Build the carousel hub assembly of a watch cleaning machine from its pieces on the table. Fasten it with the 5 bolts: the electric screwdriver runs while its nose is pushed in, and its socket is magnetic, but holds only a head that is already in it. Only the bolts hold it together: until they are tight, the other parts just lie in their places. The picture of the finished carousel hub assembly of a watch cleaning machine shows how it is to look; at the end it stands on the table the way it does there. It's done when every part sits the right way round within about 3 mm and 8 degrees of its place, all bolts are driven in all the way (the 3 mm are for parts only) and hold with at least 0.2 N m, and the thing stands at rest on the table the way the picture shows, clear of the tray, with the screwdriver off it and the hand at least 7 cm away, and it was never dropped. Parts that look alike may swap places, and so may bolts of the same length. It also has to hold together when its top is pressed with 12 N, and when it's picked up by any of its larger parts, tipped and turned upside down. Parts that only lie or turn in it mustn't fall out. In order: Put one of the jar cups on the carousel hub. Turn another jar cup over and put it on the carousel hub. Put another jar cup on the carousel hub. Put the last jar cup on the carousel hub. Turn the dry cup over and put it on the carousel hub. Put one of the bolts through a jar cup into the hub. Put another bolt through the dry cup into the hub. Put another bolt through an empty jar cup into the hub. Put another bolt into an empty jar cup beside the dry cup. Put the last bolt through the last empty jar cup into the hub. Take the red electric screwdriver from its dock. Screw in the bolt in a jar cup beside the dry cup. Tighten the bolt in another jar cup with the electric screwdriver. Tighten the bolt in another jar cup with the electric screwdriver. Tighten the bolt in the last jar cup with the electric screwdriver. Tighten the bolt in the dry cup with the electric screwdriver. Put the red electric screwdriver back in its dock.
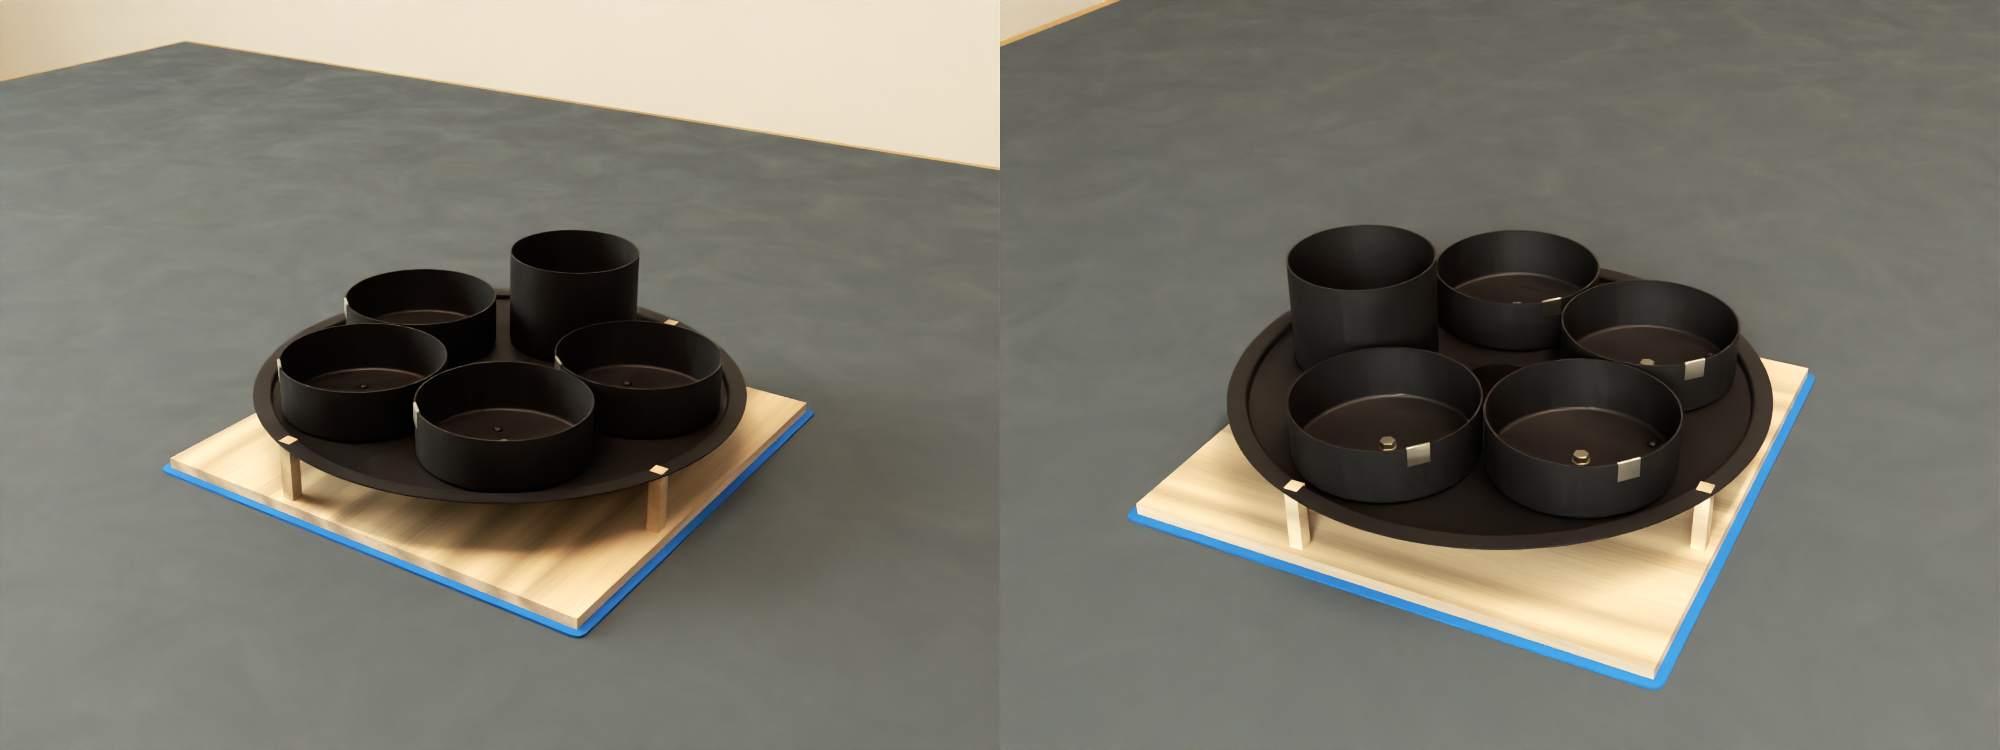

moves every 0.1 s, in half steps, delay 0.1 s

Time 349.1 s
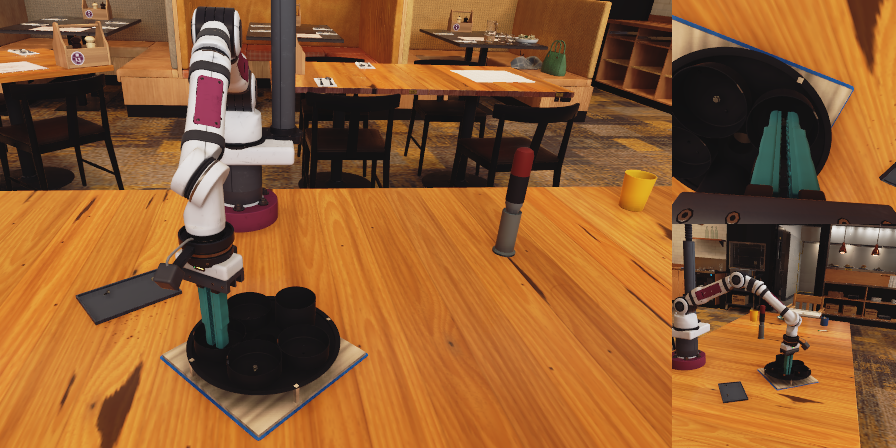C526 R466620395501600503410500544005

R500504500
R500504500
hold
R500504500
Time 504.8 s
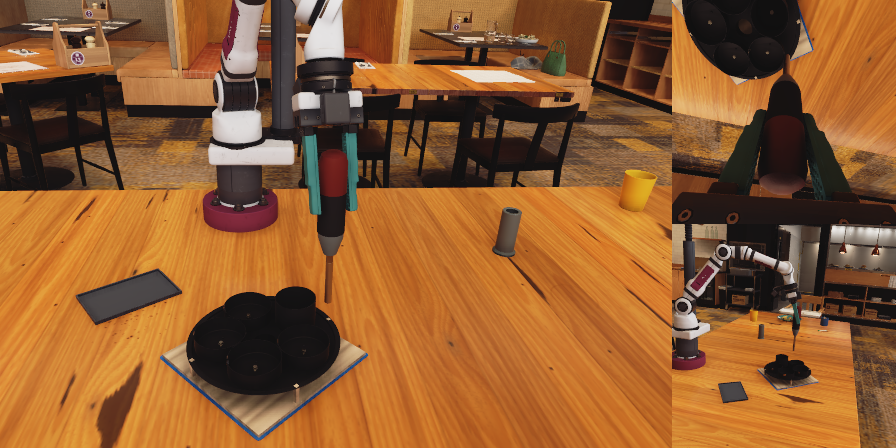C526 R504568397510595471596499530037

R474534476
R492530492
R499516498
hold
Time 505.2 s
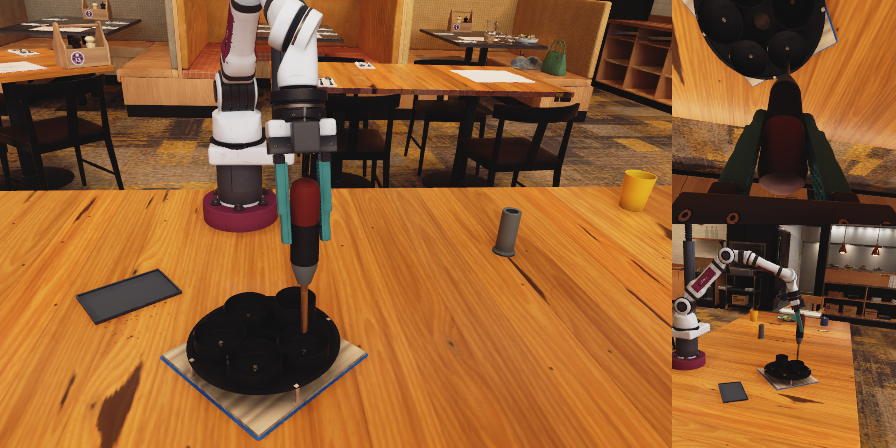C526 R497575391509595470597499524037

hold
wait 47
R501500502
R502508505
R501514506
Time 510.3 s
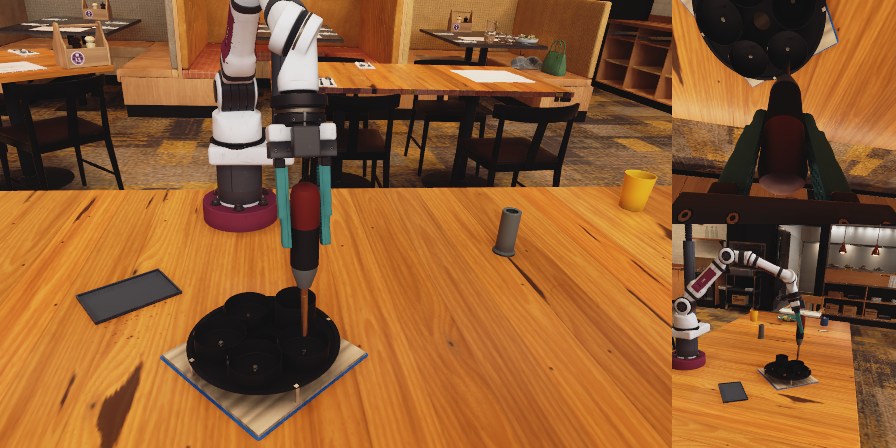C526 R497576391509595470597499524037

R500518504
R499518503
R501516502
R500512500
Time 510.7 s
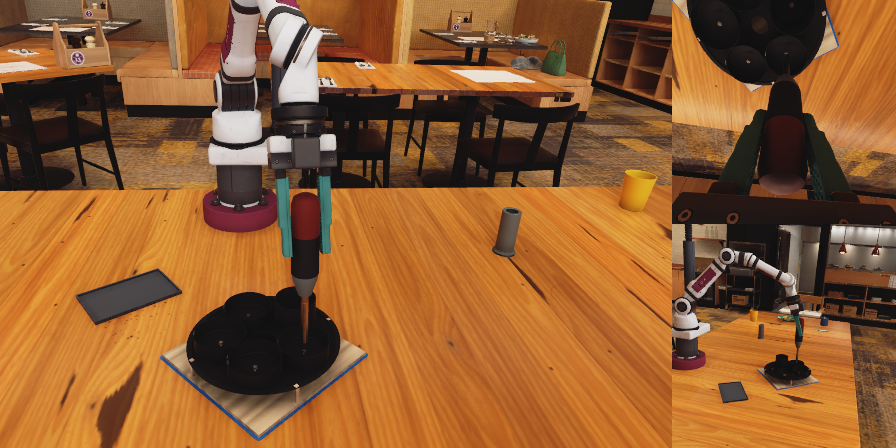C526 R497580392509595470597499524037

R500506500
R498502501
R500502500
R500502500
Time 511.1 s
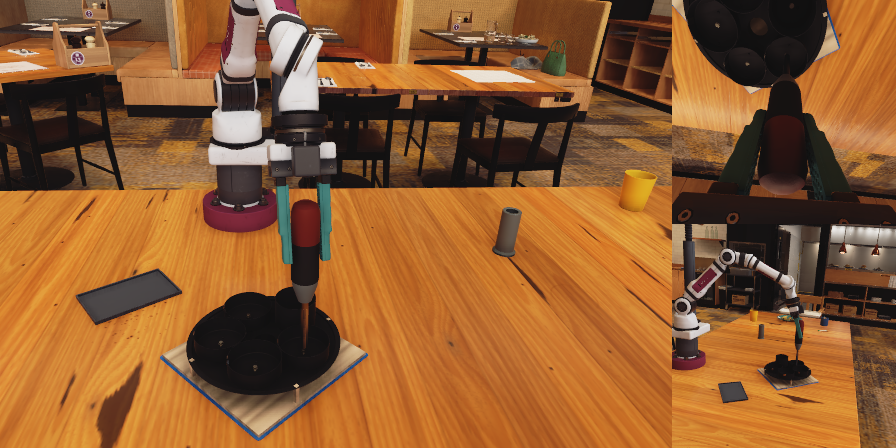C526 R497582392509595470597499524037

R500502500
R500502500
R500502500
R500504500
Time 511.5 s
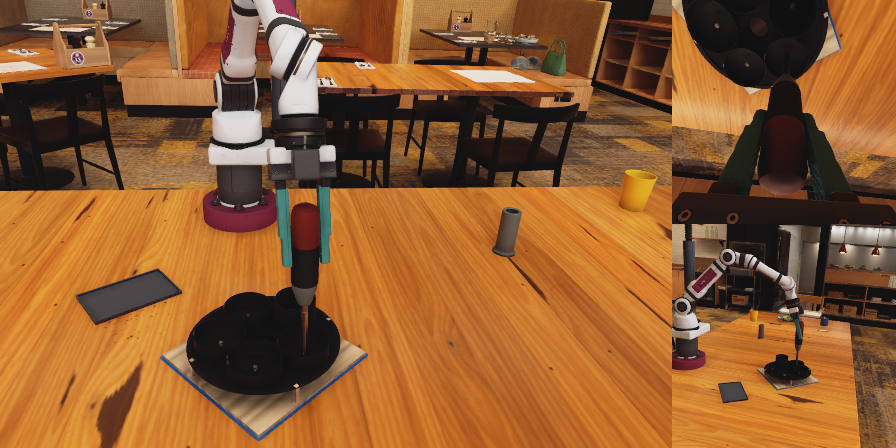C526 R497583392508595470597499524037

R500504500
R500504500
hold
R501506502
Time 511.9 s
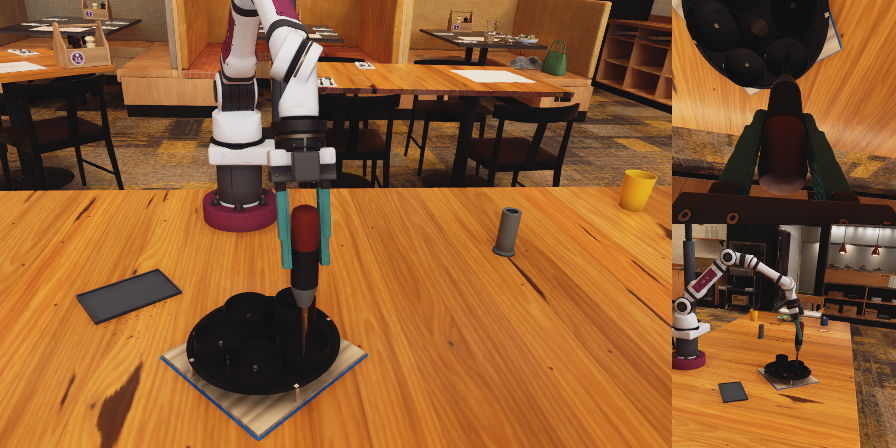C526 R497584391508595470597499524037

hold
R502506499
hold
R500506500
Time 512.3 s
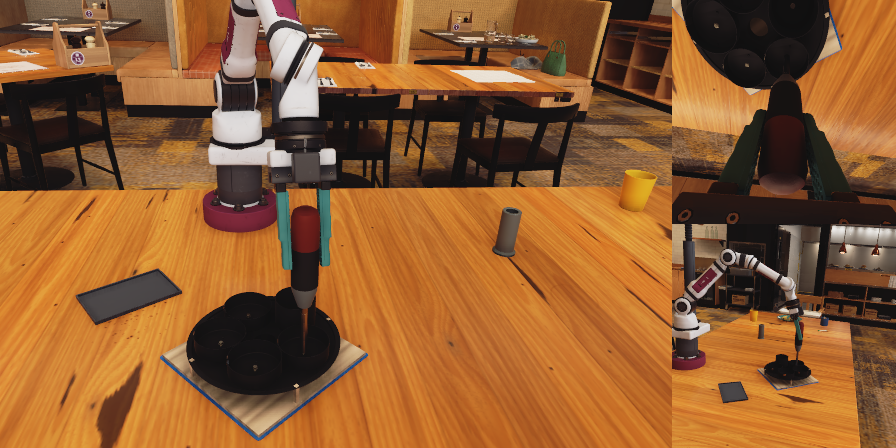C526 R497584391508595469597499524037

R501506502
R501506502
hold
hold
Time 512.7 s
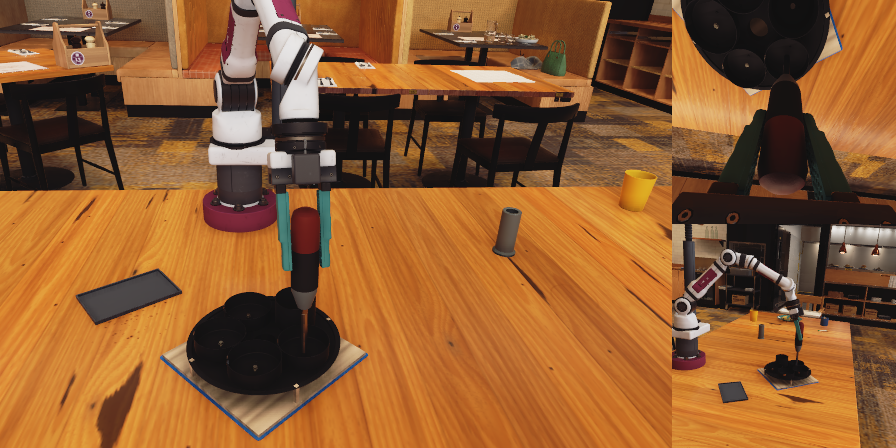C526 R497585391508595469597499524037

R502506499
hold
R500506500502500499500
hold
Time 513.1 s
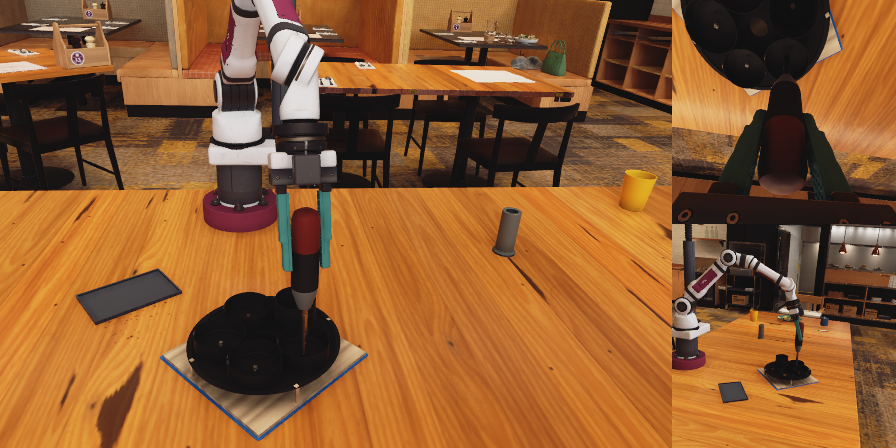C526 R497585391508595470597499524037

R500506500
hold
R501508502
hold
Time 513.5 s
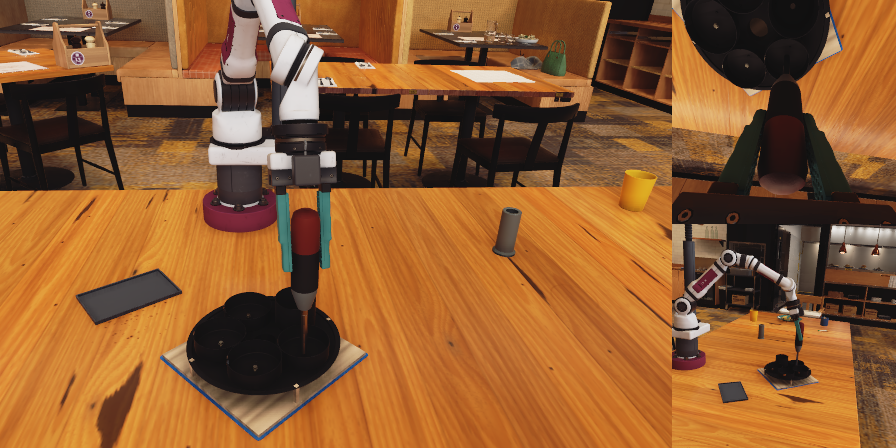C526 R497585391508595470597499524037

hold
R500508500
hold
hold
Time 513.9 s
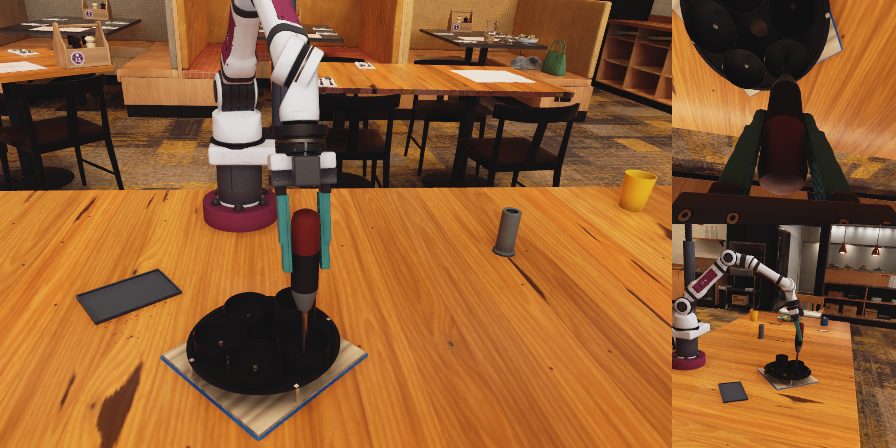C526 R497585391508595470597499524037

hold
hold
hold
hold
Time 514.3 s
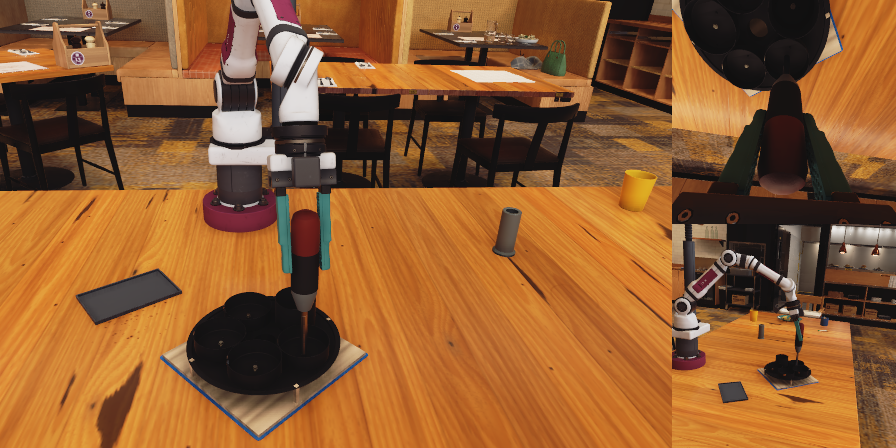C526 R497585391508595470597499524037

hold
hold
hold
hold
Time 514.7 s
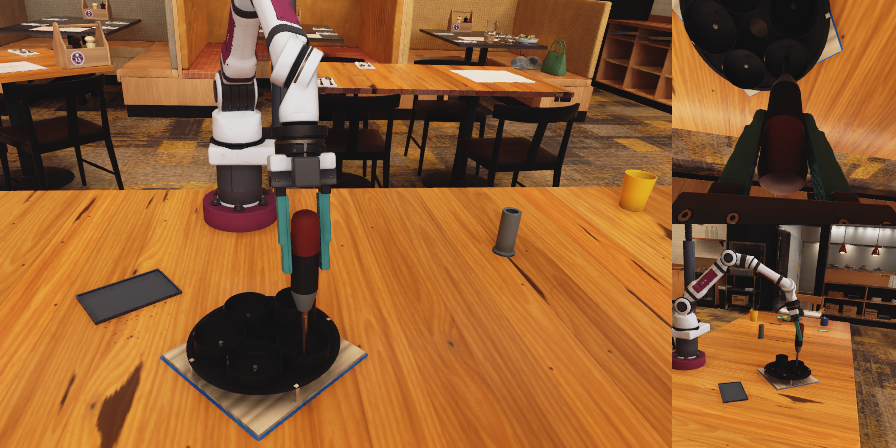C526 R497585391508595470597499524037

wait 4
R500502500
R500498500
R501494502
R501492502
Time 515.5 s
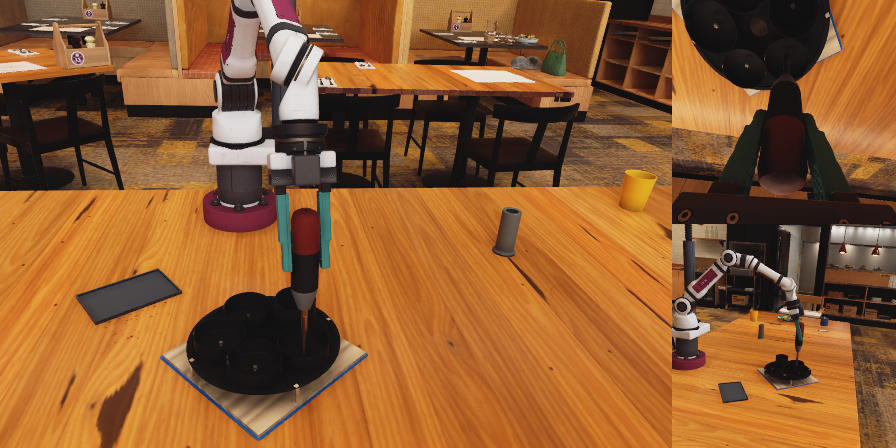C526 R497585391508595470597499524037

R501490502
R501484502
R501478502
R499470498
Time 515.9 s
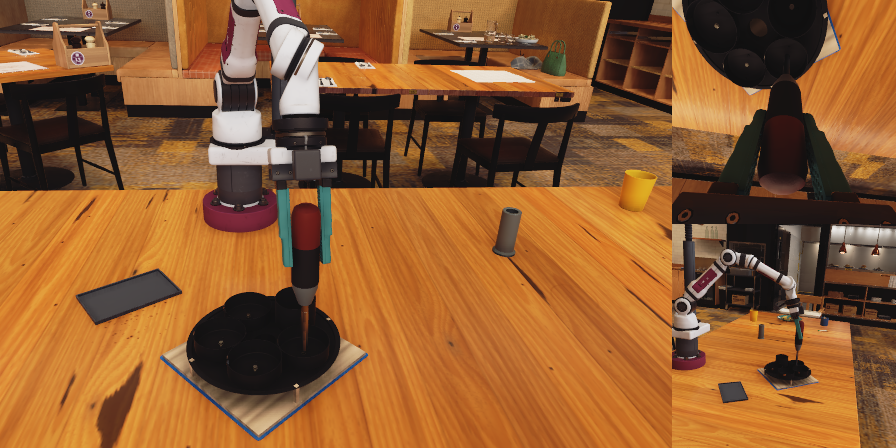C526 R498583392508595470597499524037

R490464493
R479460487
R462470478
R447486469
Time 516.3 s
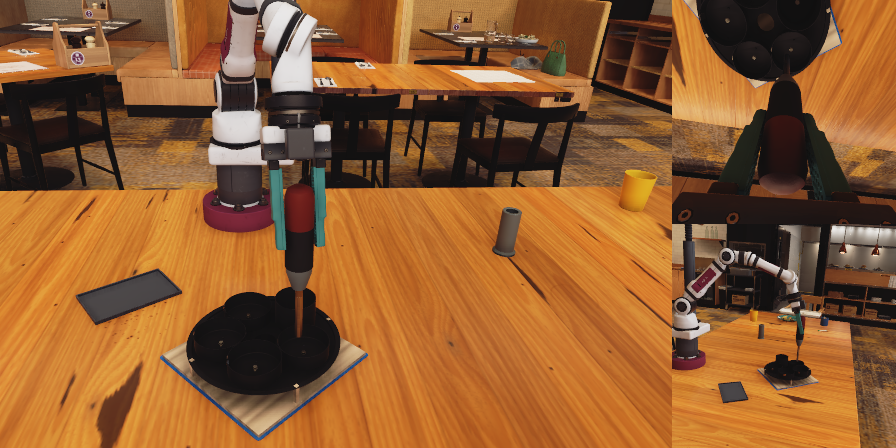C526 R495575390508595471597499524037

R444496468
R450500472
R462502479
R476506486
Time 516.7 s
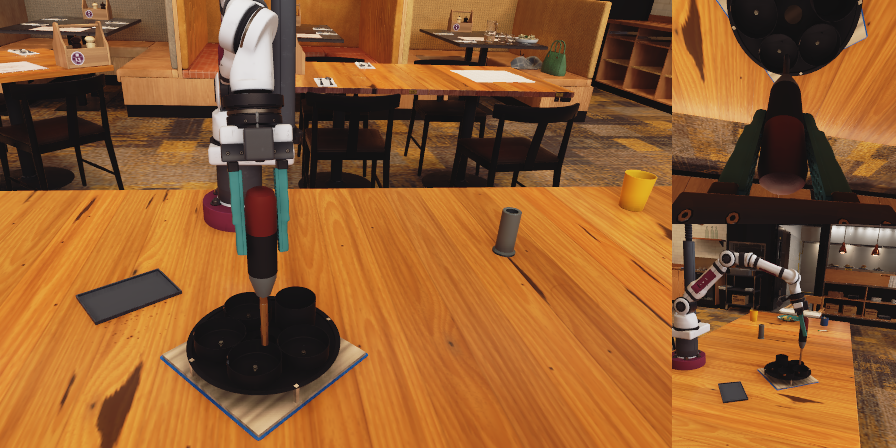C526 R484575383508595471597499524037

R488504492
R495500498
hold
hold
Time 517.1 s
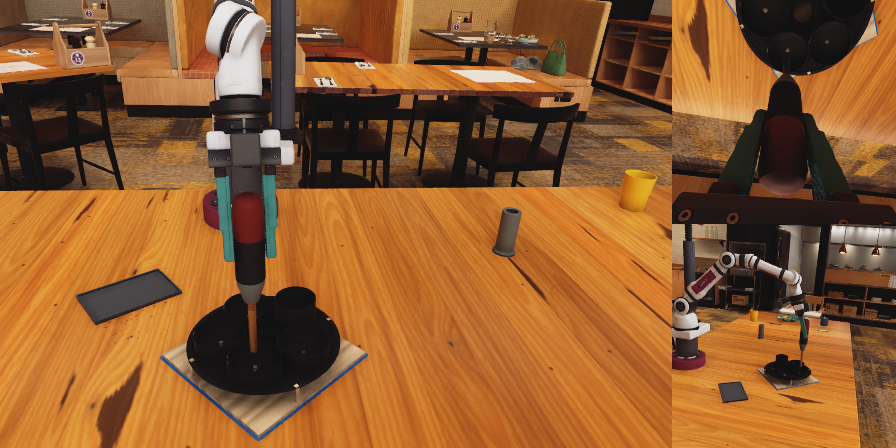C526 R481576382508595470597499524037

R500498500
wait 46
R501502502
R501510502
R502518504
R502522504
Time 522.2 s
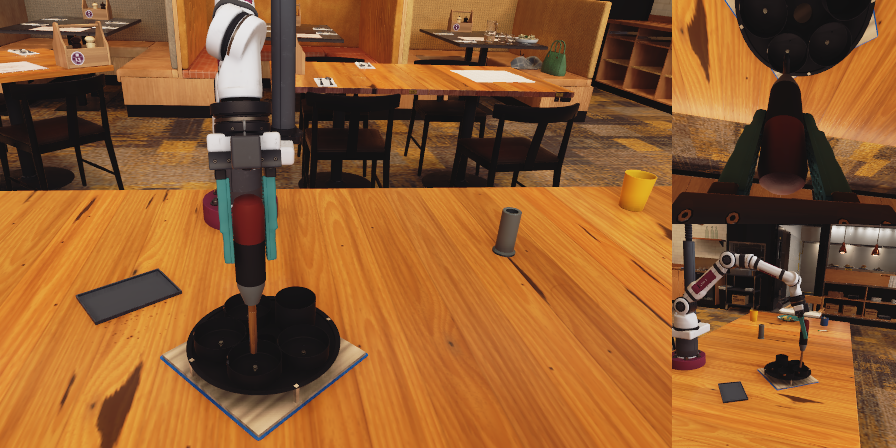C526 R481577382508595470597499524037

R501518502
R500514500
R500508500
R500504500
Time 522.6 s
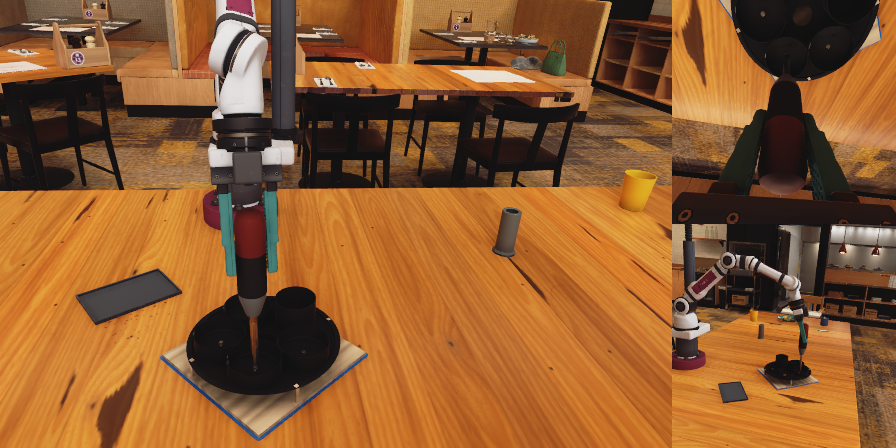C526 R481582382508595470597499524037

R500502500
hold
R501500502
R499500503
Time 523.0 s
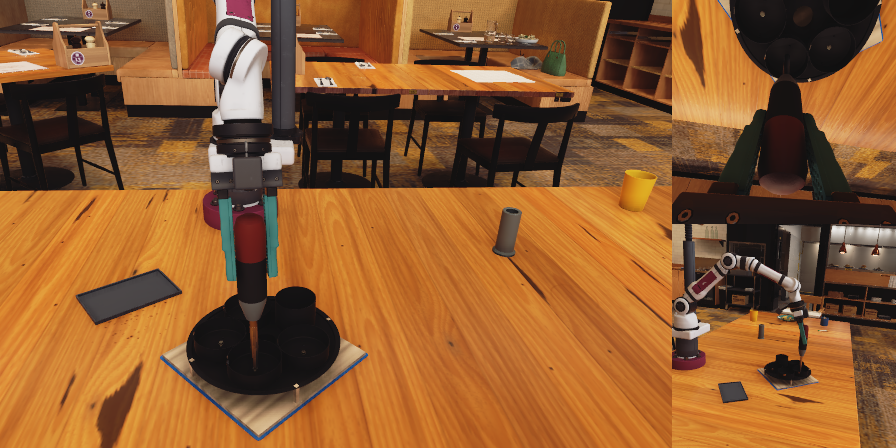C526 R481583382508595470597499524037

R498502501
R499504498
R500506500
R500508500
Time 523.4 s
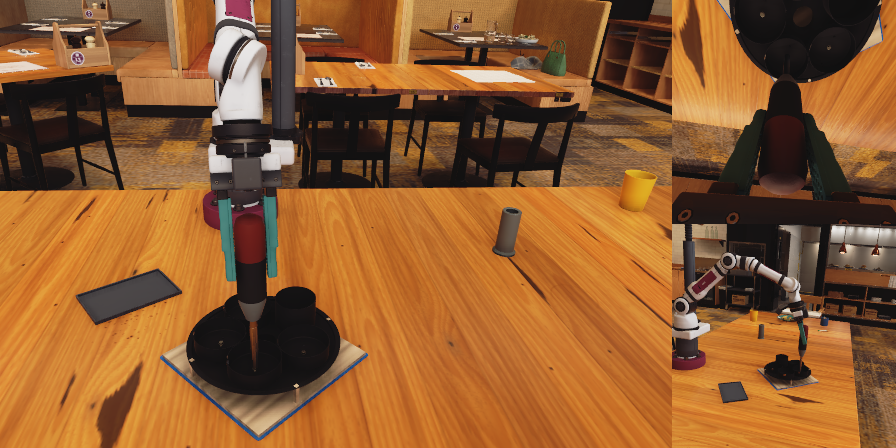C526 R481583382508595470597499524037

R500508500
R499508498
hold
R500508500
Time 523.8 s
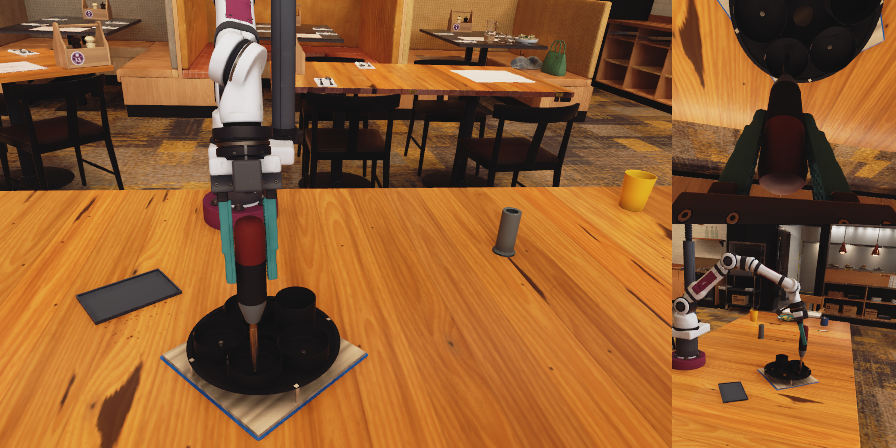C526 R481584382508595470597499524037

hold
hold
R500506500
hold
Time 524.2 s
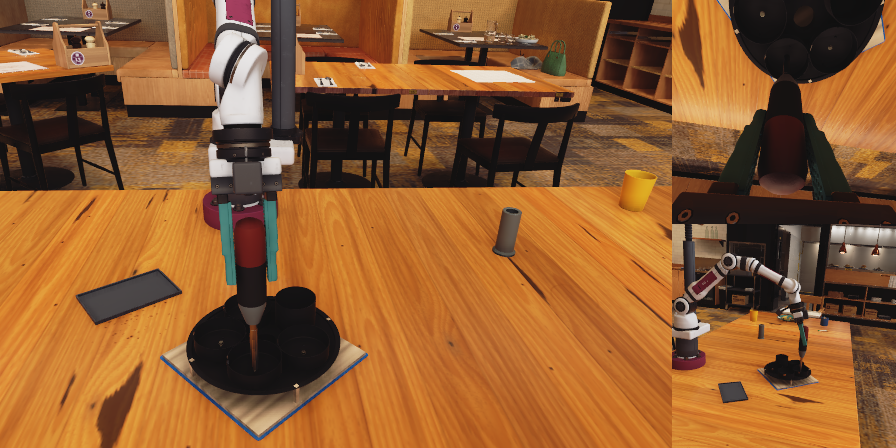C526 R481584382508595470597499524037

hold
R500506500
hold
R501506502
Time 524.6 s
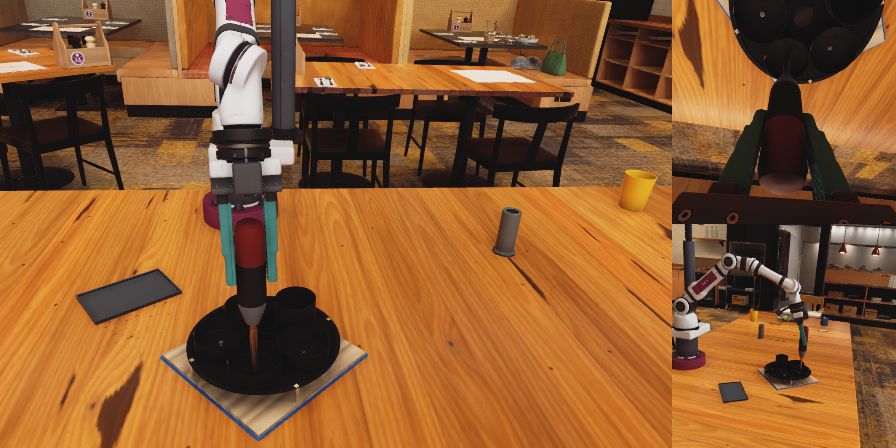C526 R481585382508595470597499524037

R501508502
hold
hold
hold
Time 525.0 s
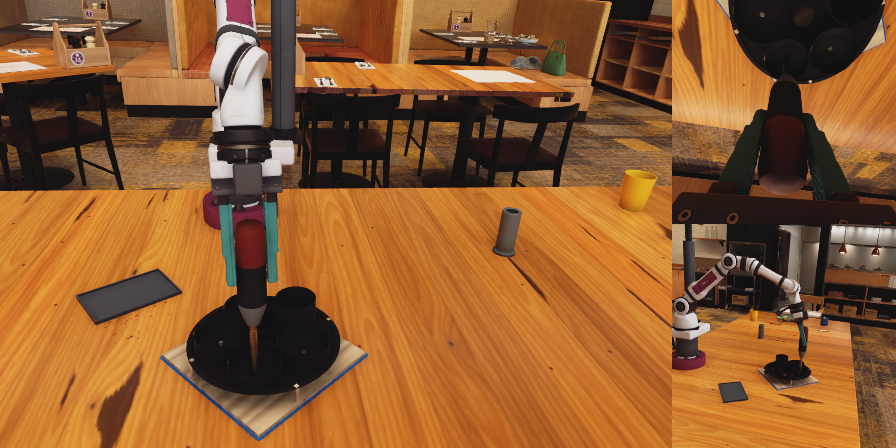C526 R481585382508595470597499524037

R501508502
hold
hold
R500508500
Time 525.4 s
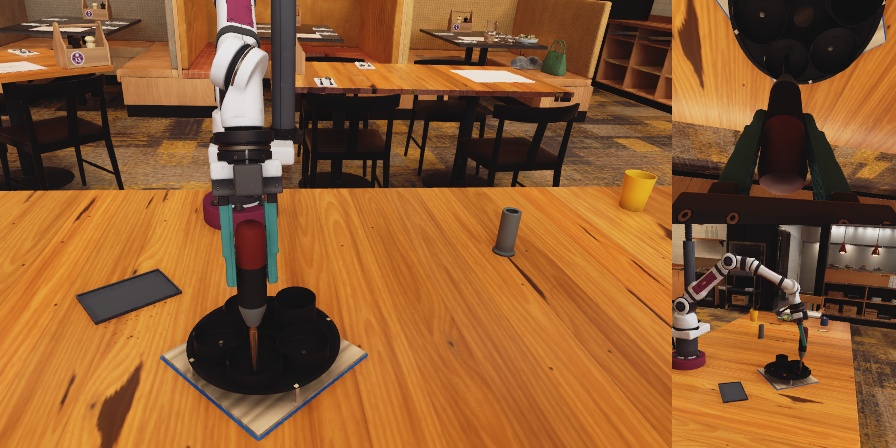C526 R481585382508595470597499524037

hold
hold
R501508502
hold
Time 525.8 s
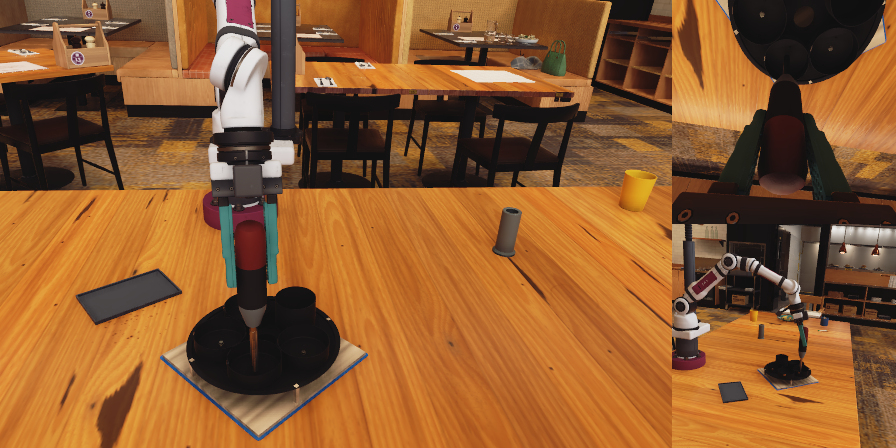C526 R481585382508595470597499524037

hold
hold
hold
hold
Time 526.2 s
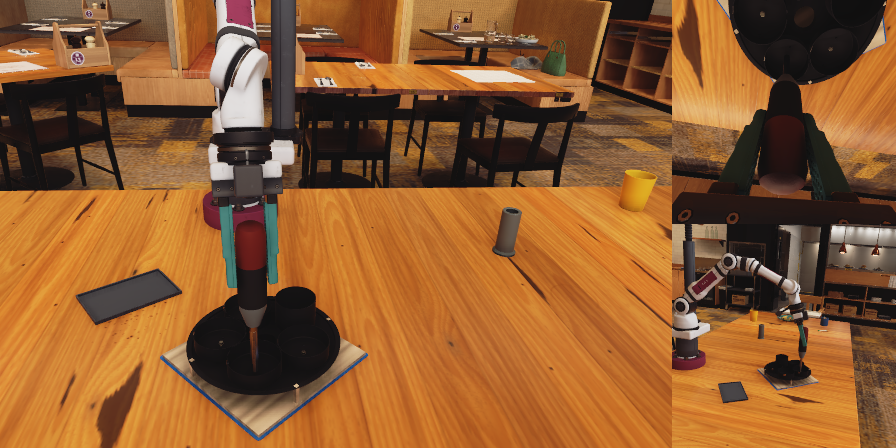C526 R482585382508595470597499525037

hold
hold
hold
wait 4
R500502500
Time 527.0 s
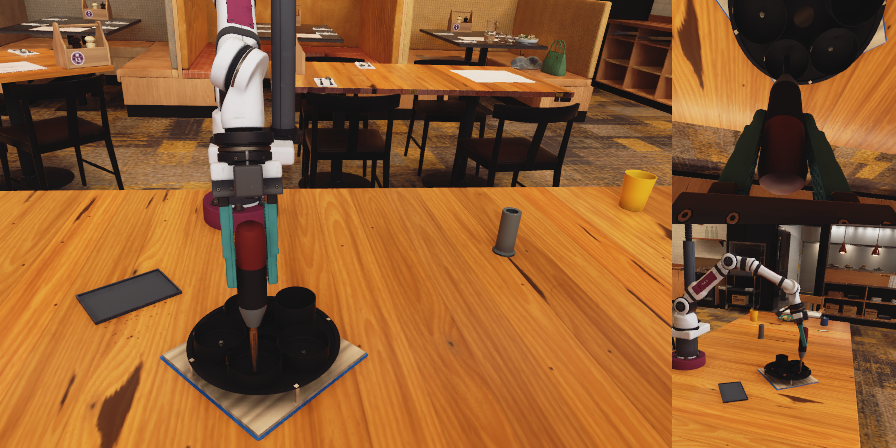C526 R482585382508595470597499524037

R500496500
R500492500
R501490502
R501488502
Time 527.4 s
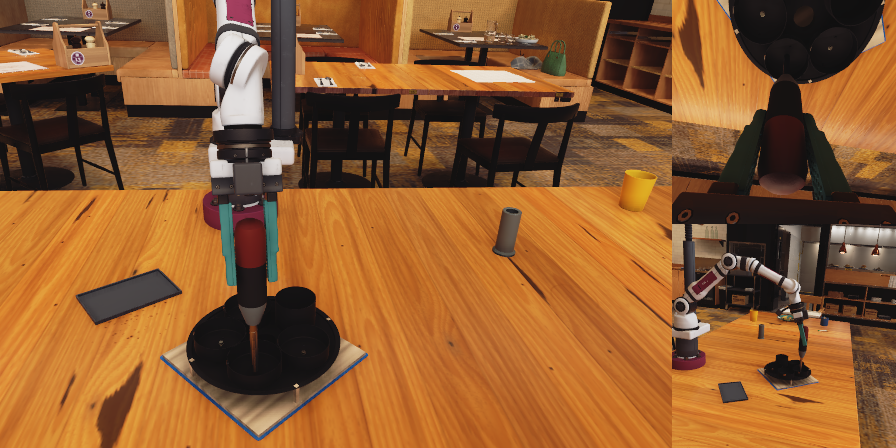C526 R481585382508595470597499524037

R498482501
R497476499
R498470501
R491462509
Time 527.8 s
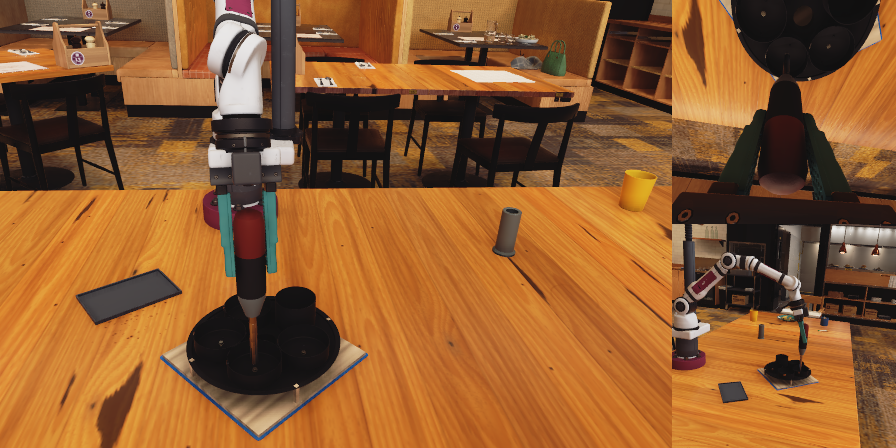C526 R481581382508595470597499524037

R478460520
R464474531
R452490541
R453498543
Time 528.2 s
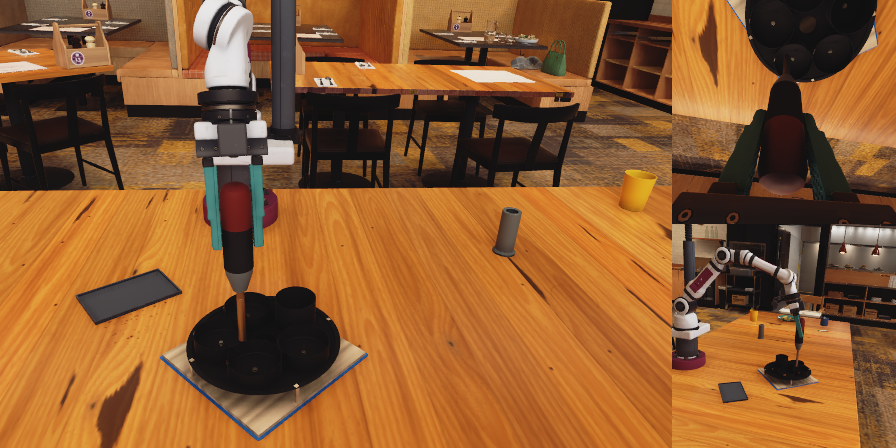C526 R476575387508595470597499524037

R460500537
R472504526
R483506516
R492504508
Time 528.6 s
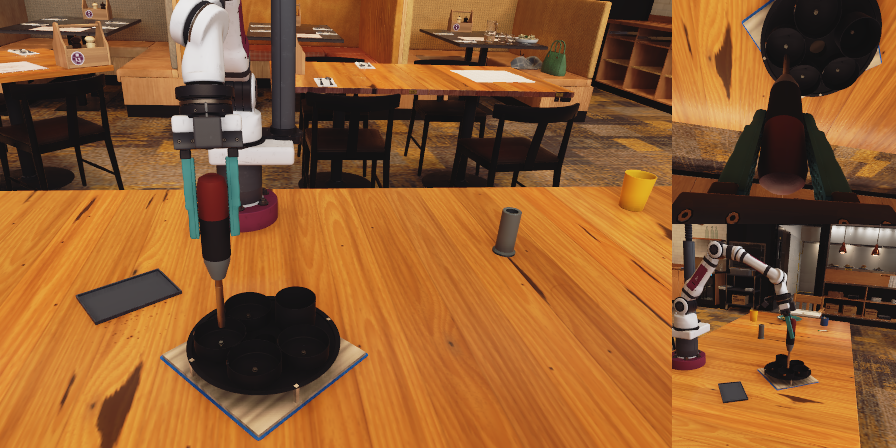C526 R468575393508595470597499524037

R495500504
hold
hold
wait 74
R501504502
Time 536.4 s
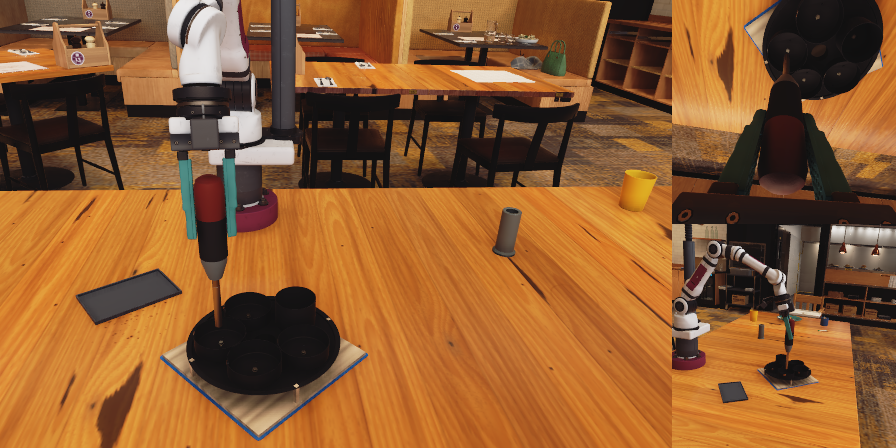C526 R467576394508595470597499524037

R503512501
R503518501
R501520502
R500518500
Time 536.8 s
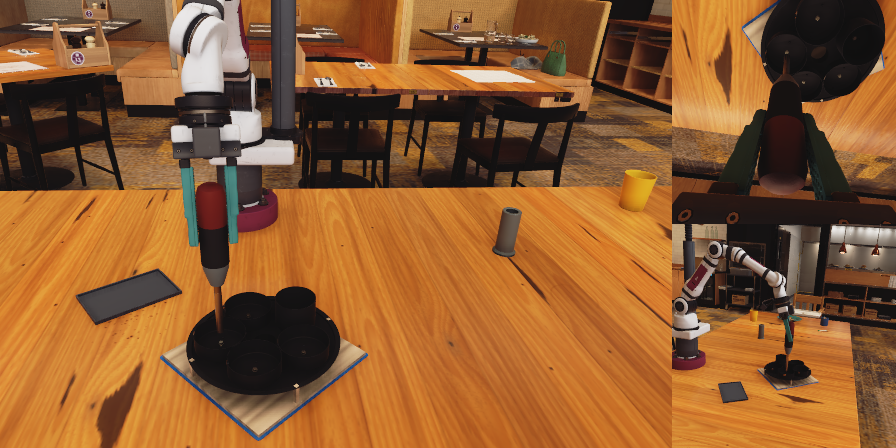C526 R468579394508595470597499523037

R500514500
R500508500
hold
R500500500
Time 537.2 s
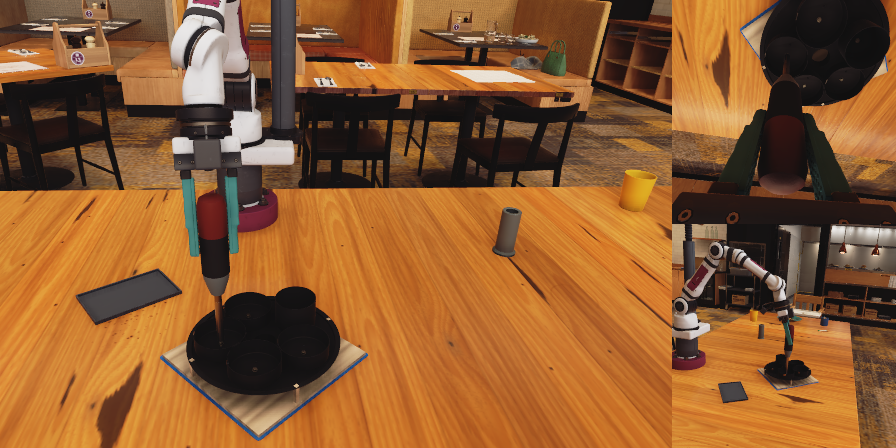C526 R468582394508595470597499523037

R500502500
hold
R500500500
R500502500
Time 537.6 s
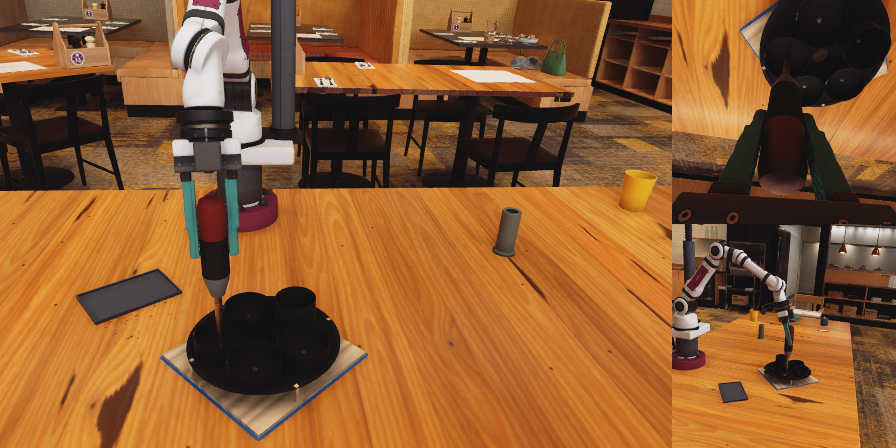C526 R468583394508595470597499523037

R498504501
R498504501
R500506500
R500508500
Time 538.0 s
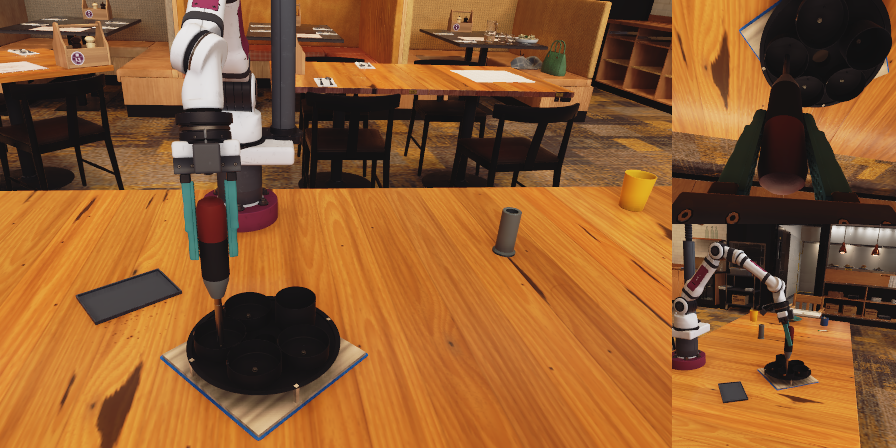C526 R468583394508595470597499523037

R500508500
hold
R501506502
R501506502
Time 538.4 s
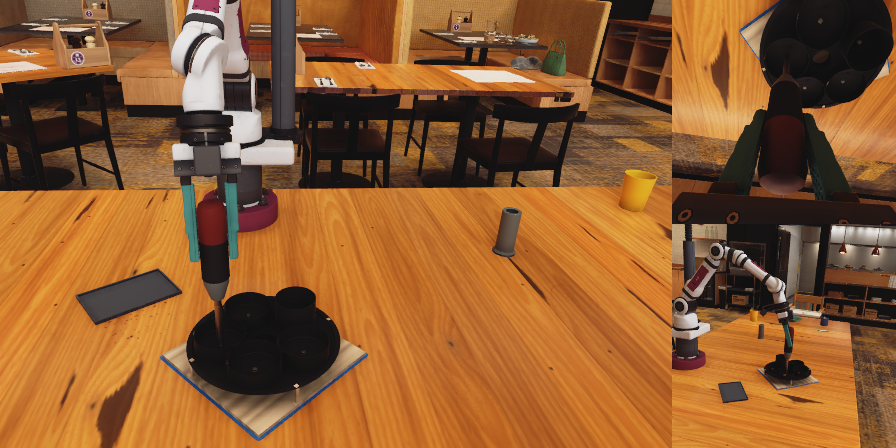C526 R468584394508595470597499523037

hold
R500506500
hold
R500506500
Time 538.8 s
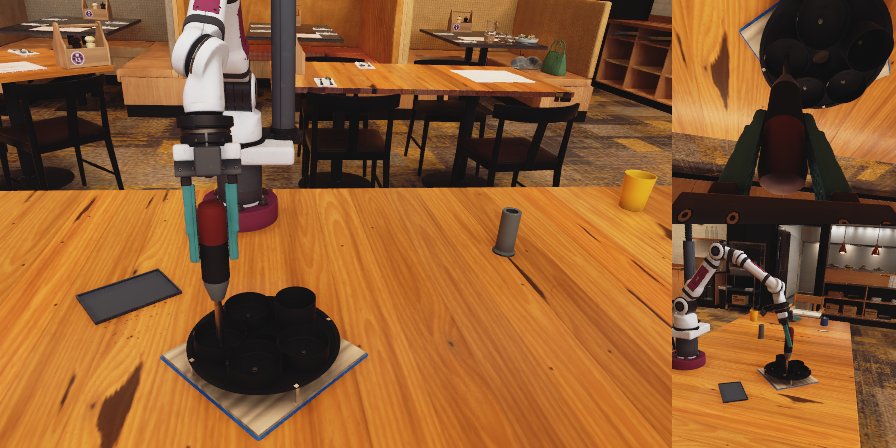C526 R468584394508595470597499523037

hold
R500506500
hold
R500508500
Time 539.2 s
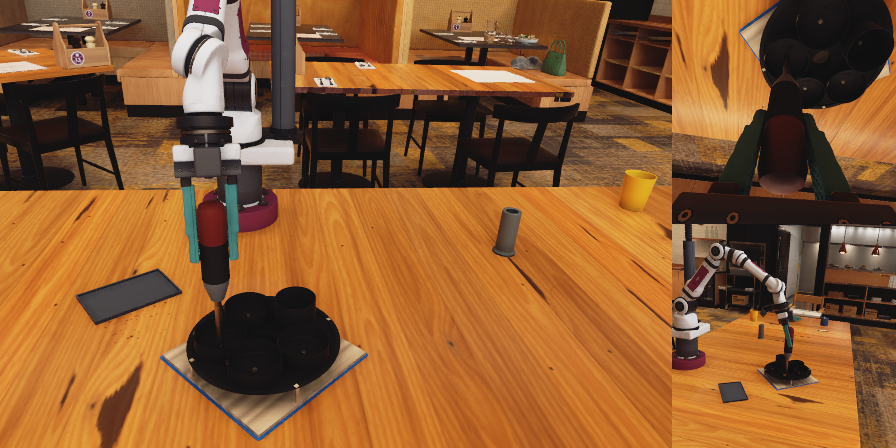C526 R468585394508595470597499523037

hold
hold
R501506502
hold
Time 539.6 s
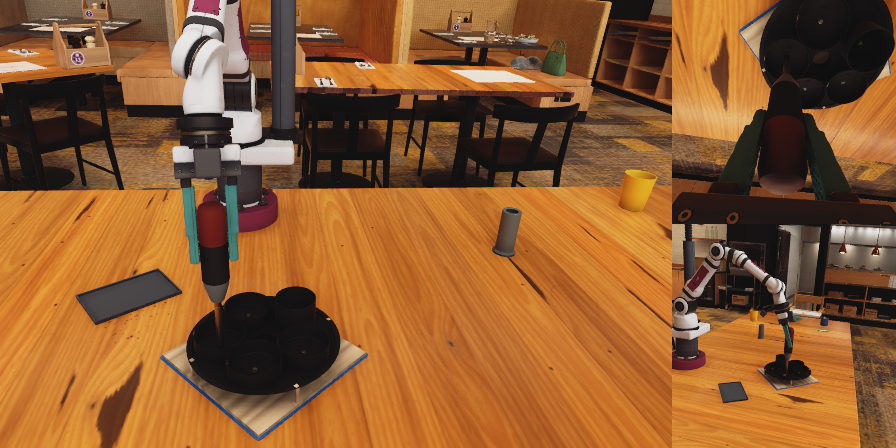C526 R468585394508595470597499523037

hold
R500508500
hold
hold
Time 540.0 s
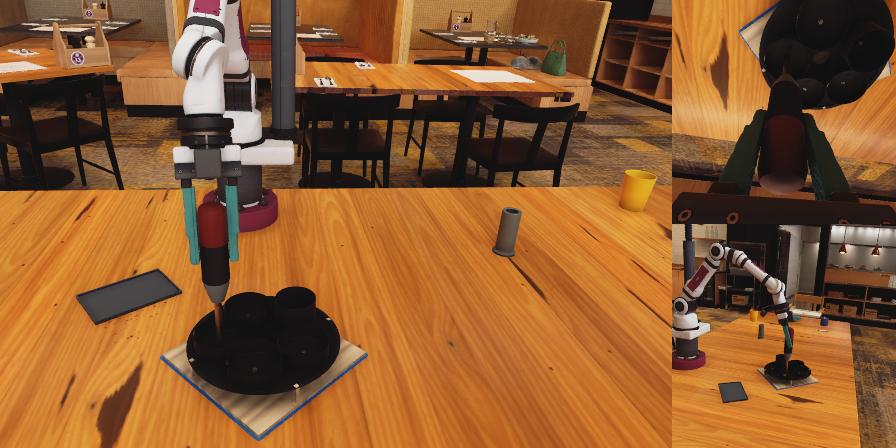C526 R468585394508595470597499523037

hold
hold
R500508500
hold
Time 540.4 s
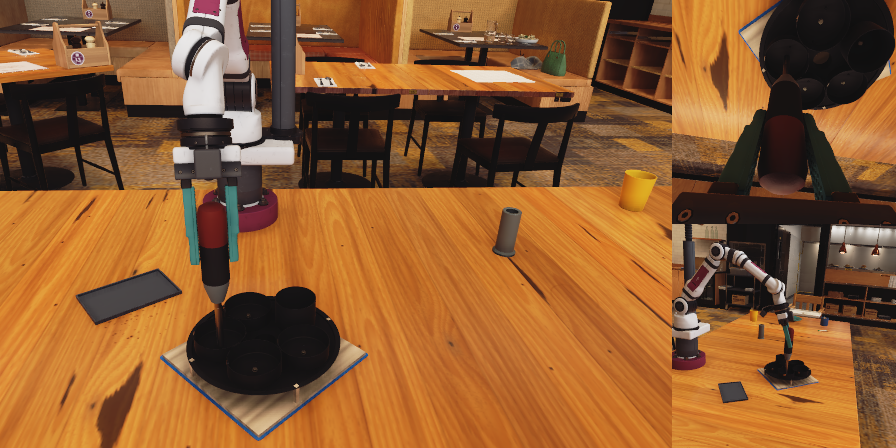C526 R468585394508595470597499523037

hold
hold
hold
R500506500500502500500
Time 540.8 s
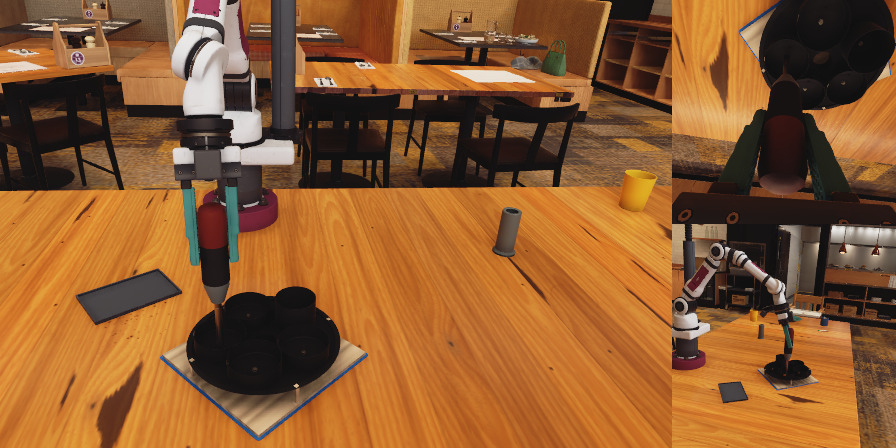C526 R468585394508595470597499524037

hold
hold
hold
hold
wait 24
